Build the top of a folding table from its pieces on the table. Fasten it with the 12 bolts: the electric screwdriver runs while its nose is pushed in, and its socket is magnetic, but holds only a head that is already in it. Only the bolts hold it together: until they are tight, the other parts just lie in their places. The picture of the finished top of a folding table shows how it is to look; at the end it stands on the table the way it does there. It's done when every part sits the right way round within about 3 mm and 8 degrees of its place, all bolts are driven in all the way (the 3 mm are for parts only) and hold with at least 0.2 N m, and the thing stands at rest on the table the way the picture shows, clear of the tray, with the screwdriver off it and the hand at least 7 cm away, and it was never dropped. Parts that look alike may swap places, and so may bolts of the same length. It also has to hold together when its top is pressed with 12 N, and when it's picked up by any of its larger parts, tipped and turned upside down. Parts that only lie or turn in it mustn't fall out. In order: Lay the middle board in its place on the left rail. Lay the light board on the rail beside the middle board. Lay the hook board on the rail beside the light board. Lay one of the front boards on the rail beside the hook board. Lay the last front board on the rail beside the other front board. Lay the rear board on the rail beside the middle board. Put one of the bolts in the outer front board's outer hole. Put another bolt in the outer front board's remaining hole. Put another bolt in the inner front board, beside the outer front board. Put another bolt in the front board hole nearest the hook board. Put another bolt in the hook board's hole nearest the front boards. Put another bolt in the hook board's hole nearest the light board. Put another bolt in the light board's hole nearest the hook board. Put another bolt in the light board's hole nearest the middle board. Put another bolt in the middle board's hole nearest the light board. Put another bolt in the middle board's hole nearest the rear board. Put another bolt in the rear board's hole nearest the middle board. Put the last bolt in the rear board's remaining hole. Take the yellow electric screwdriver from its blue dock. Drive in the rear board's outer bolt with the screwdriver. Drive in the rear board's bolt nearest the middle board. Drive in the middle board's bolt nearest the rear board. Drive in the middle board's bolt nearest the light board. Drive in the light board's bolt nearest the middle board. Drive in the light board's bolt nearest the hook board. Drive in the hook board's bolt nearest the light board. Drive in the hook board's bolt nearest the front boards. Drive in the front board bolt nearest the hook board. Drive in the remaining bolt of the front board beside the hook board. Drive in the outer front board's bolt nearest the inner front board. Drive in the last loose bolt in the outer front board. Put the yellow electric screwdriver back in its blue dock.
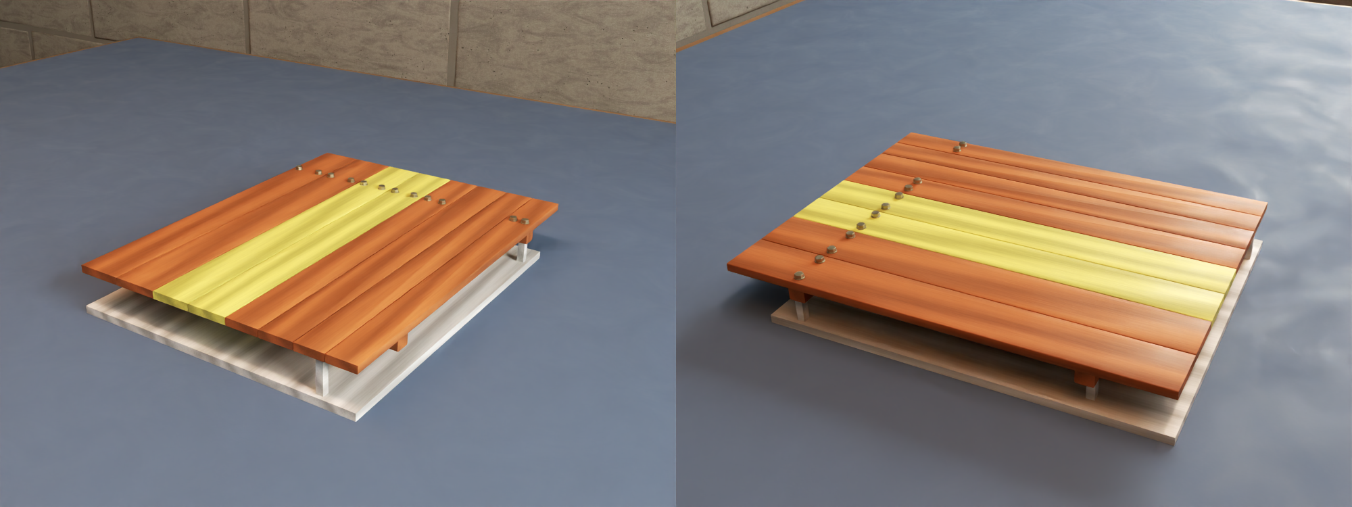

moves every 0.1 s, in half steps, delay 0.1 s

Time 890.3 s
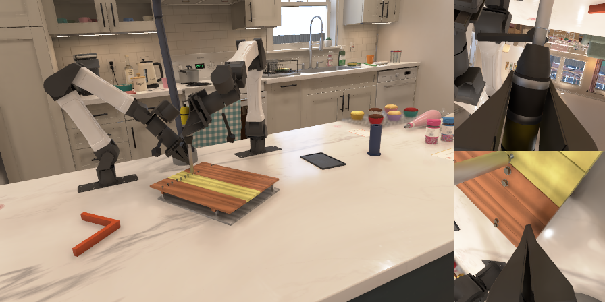C517 R465586510570572500429569510000 L461555488408539492510502400032

L506502500
L505500504
L502500505
L498502504
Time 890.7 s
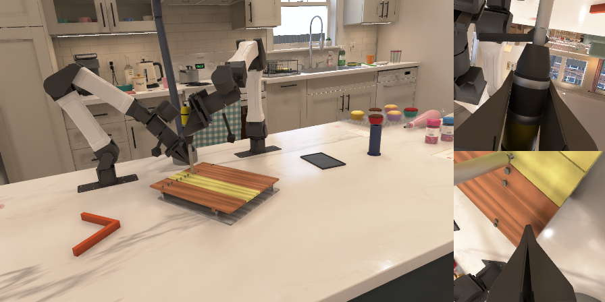C517 R465586510570572500429569510000 L461555488408539493509502400032

L501506503
L504514502506498496500
L508524501507496494500
L508530506510496491500
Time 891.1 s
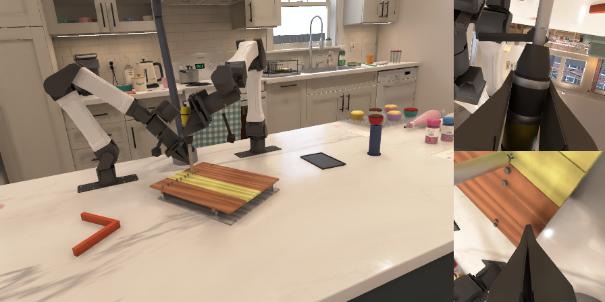C517 R465586510570572500429569510000 L461555488408539493509502400032

L511536509513496490500
L511536509
hold
L511536509
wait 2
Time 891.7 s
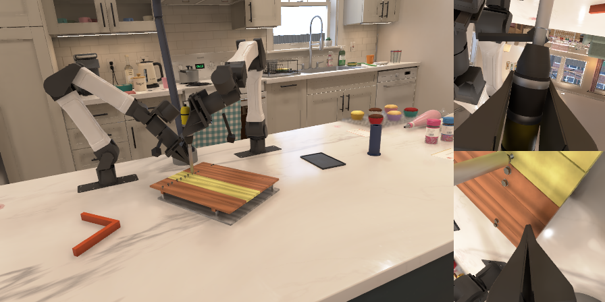C517 R465586510570572500429569510000 L461555488408539493509503400032

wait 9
L511534509
L510530508510496491500
L507520503507498494500
L504508500501498498500
L500494500497500501500
L498486499495502502500
L495480502494502504500
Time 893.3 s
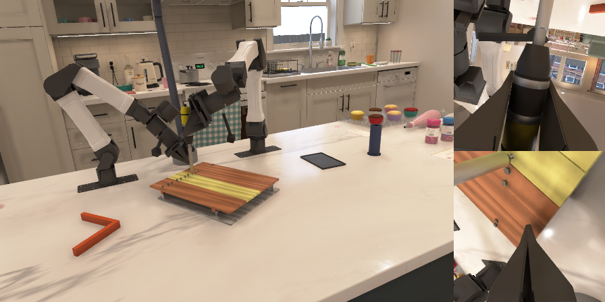C517 R465586510570572500429569510000 L461554489408538493509502400032

L495478502
L494480500
L493482497
L493482495
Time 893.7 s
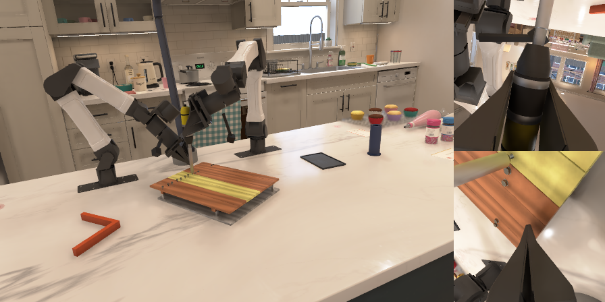C517 R465586510570572500429569510000 L460555489408539493509502400032

L497482492
L499480493
L500476496
L503474499
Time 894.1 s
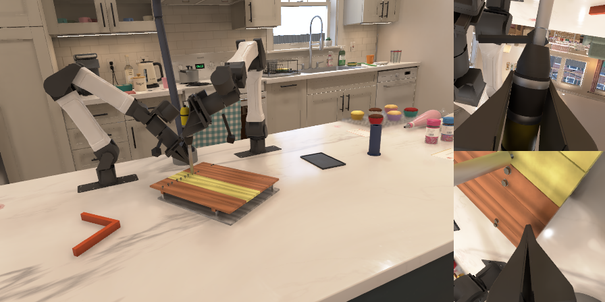C517 R465586510570572500429569510000 L461555488408539493509502400032

L502476501
L499476502
L497474503493502506500
L493476501
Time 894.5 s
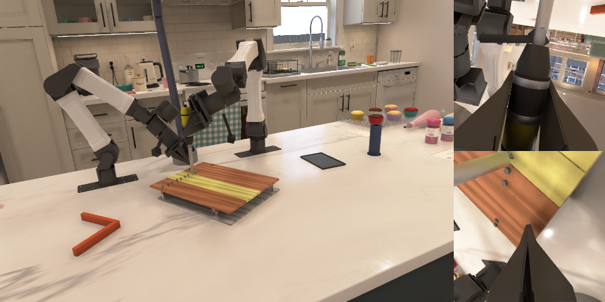C517 R465586510570572500429569510000 L461555489408539493508502400032

L493480495
L494484493496500505500
L498488495497500503500
L502496496500500500500
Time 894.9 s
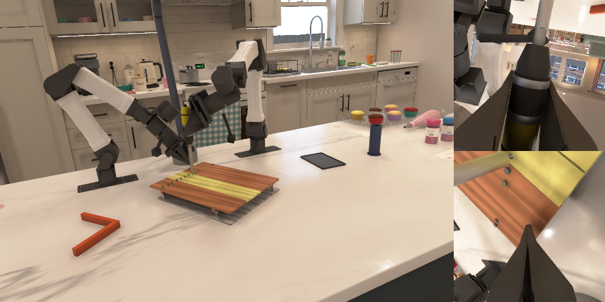C517 R465586510570572500429569510000 L461555489408539493509502400032

L504508502505498498500
L507520505509498495500
L508528508510496491500
L510534508513496490500
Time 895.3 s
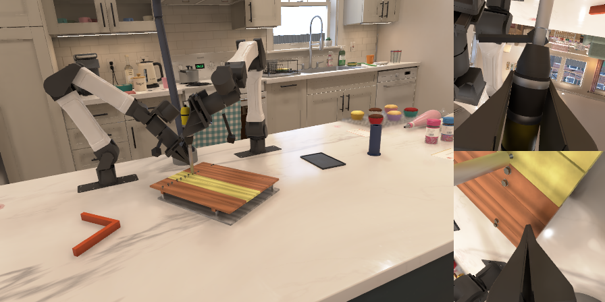C517 R465586510570572500429569510000 L461555488408539493509503400032

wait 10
L511536509
L513544510515494489500
L516554513517494485500
L518564518523492481500
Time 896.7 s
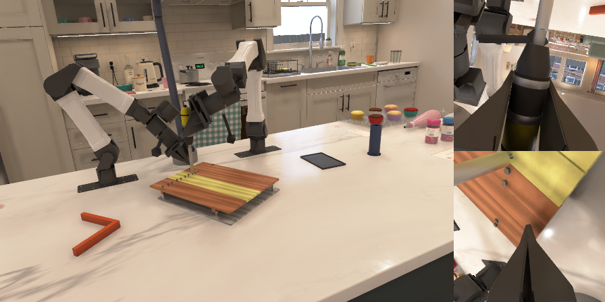C517 R465586510570572500429569510000 L461556489408539493509503400032

L526574520526490478500
L530582521530490476500
L529588525532490474500
L530588528
L528588527
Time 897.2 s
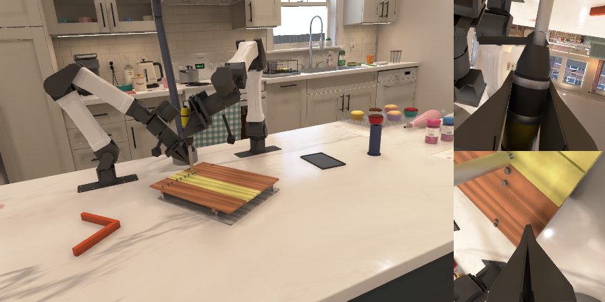C517 R465586510570572500429569510000 L461556489409540493509503400032

L528590527
L531588524532488474500
hold
L530590528
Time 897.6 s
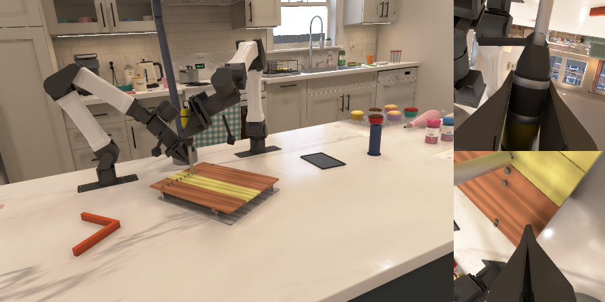C517 R465586510570572500429569509000 L461557489409540493509503400032

hold
L533592525533488473500
hold
L530592528
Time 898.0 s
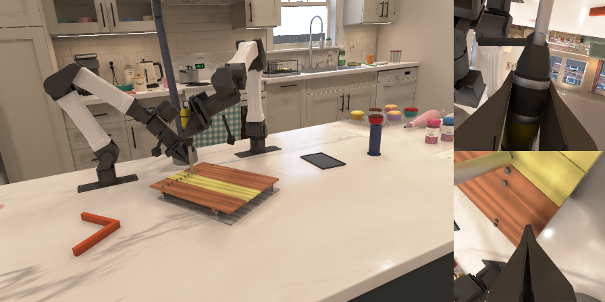C517 R465586510570572500429569510000 L461557488409540493509503400032

L530594528
hold
hold
hold
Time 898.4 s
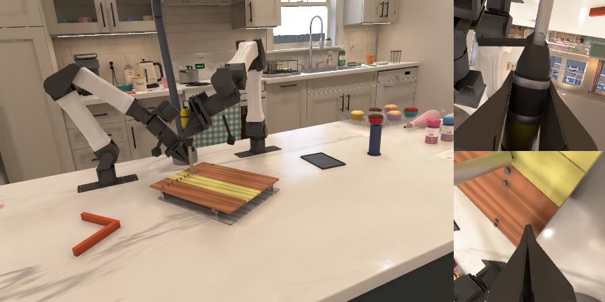C517 R465586510570572500429569510000 L461557489409540493508503400032

L532594526
hold
L530596528
hold
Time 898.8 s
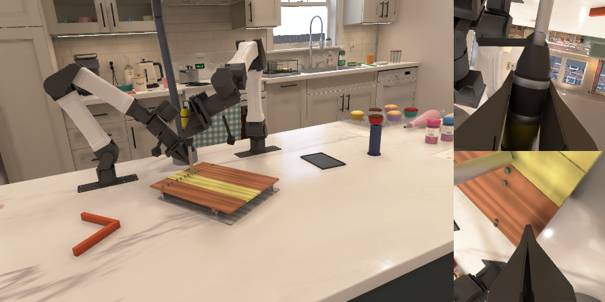C517 R465586510570572500429569510000 L461557489409540493509503400032

hold
hold
L530596528
hold
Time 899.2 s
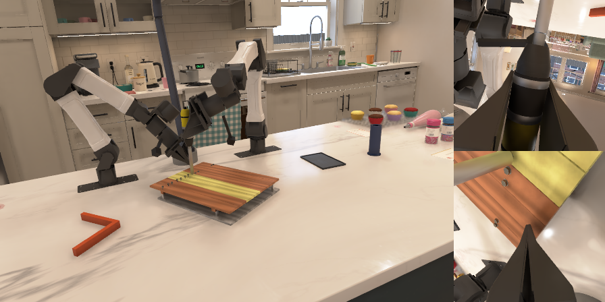C517 R465586510570572500429569510000 L461557489409540493509503400032

hold
hold
L530596526
hold
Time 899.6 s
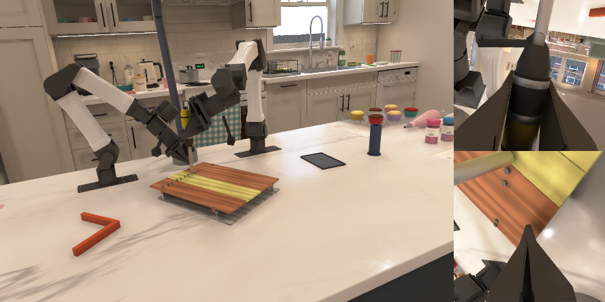C517 R465586510570572500429569510000 L461557489409540493509503400032

hold
hold
L530596526
hold
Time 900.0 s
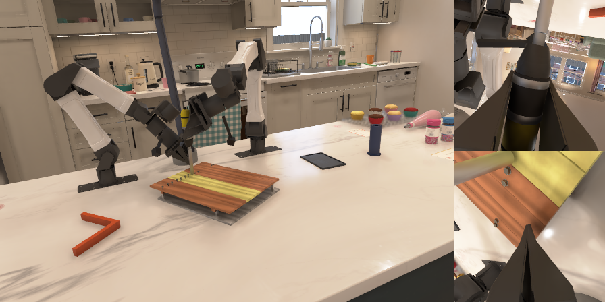C517 R465586510570572500429569510000 L461557489409540493509503400032

L530596528
L530598528
hold
hold
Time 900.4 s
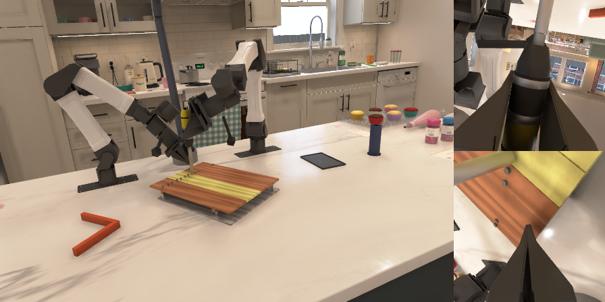C517 R465586510570572500429569510000 L460558489409540493509503400032

hold
hold
hold
hold
